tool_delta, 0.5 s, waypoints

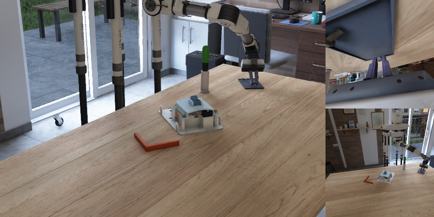R 456 753 2218, 1 67 -74, 100 0 0, 13. Base. Camera 779, 0 37 93, 100 0 0

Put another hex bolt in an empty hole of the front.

R393493425499503504487 B500500500
